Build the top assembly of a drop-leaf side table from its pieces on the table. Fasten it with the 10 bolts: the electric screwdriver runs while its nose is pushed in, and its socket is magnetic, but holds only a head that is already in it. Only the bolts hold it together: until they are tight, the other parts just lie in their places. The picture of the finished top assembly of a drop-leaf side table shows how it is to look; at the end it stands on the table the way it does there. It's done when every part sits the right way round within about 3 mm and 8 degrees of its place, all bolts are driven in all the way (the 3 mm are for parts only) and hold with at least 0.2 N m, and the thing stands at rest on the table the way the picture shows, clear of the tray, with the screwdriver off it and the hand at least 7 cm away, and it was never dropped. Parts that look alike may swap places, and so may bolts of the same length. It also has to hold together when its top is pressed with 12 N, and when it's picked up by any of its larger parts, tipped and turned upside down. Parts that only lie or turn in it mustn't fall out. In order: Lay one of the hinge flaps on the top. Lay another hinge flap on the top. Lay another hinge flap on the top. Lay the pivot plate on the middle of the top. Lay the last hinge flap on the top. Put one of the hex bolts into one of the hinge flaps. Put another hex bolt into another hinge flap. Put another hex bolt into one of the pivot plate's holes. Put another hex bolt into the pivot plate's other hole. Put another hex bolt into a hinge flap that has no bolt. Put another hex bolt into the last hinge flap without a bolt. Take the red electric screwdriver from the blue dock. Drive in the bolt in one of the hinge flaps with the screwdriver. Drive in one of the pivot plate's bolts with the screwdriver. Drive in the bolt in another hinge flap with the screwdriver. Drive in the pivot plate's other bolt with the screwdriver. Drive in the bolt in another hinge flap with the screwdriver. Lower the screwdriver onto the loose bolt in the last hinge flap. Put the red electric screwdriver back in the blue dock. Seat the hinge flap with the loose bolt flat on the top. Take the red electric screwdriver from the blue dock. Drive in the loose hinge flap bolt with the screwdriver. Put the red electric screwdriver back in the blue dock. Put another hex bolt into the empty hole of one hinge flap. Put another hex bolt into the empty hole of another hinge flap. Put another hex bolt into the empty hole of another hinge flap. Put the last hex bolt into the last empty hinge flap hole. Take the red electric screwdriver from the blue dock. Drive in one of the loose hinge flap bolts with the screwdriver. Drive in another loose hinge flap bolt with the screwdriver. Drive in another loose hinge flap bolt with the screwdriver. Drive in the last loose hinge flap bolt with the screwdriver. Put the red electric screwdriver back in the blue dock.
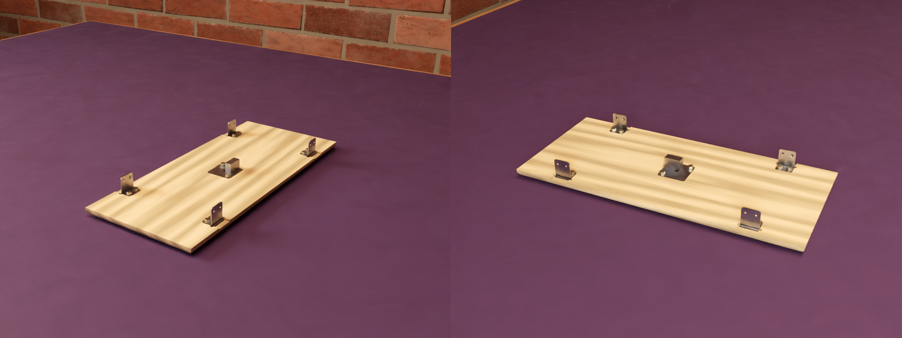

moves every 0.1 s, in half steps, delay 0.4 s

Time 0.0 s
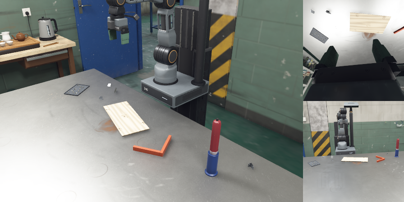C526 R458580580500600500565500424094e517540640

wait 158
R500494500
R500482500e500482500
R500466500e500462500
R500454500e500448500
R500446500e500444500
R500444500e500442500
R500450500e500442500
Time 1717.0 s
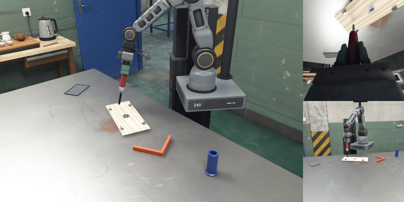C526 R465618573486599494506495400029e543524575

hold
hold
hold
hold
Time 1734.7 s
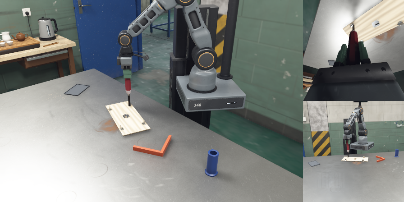C526 R467625574500600501505501400029e536526575

hold
R500520500
hold
hold
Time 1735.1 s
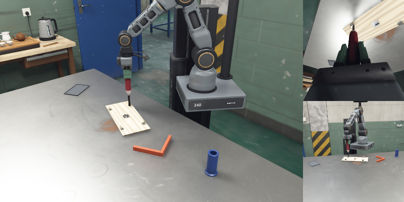C526 R467625574500600501505501400029e536526575

hold
hold
hold
hold
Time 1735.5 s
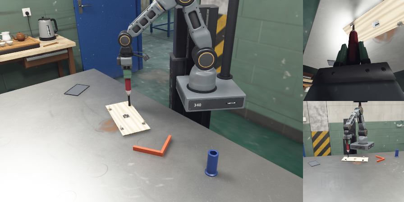C526 R467625575500600500505500400029e536526575

hold
hold
hold
hold
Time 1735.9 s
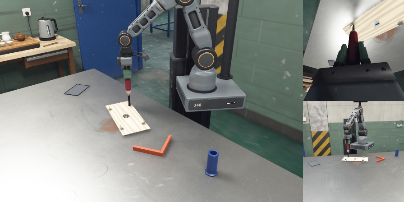C526 R467625575500600500505500400029e536526575

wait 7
R501516498
R498514499
R498508499
R500500500
R501496498
R501498498499500502500
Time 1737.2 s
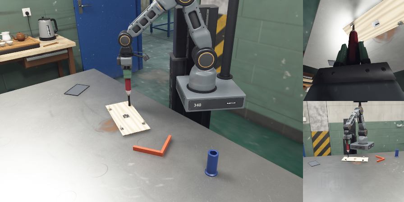C526 R467625575500600501505501400029e536526575

R498500496500500500500
R497500492503500500500
R495498485507500498500
R491498477511500496500
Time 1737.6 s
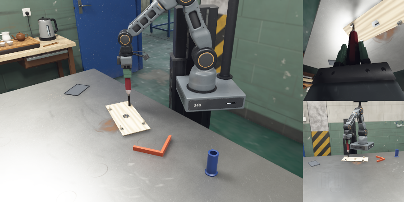C526 R467624574500600501505501400029e537526575

R488500471515500495500
R487502465518500494500
R487504463519500493500
R488506458522500493500
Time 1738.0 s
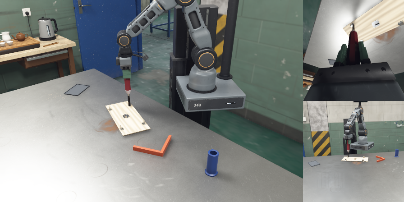C526 R466624572502600507505507400029e535526573

R488508458522500493500
R490510460519500493500
R492512467516498493500
R494512474515500495500
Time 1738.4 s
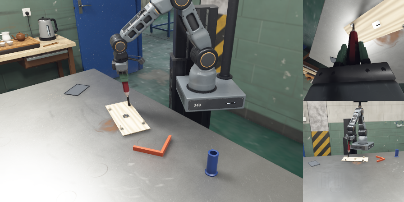C526 R463625564508597525506524403029e528530567

R496510480512500495500
R496506489508500497500
R498502496
R499498502
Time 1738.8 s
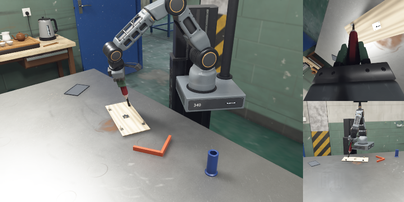C526 R461627557512591539507538408029e521535560

R499494502500500500500
R499492502
R500492500
R500496500503500500500
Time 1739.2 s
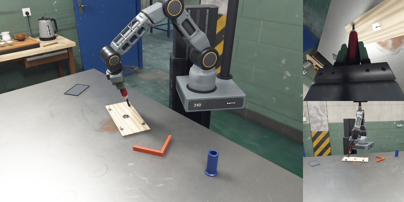C526 R461628555514589542508542409029e520536559

hold
hold
hold
hold
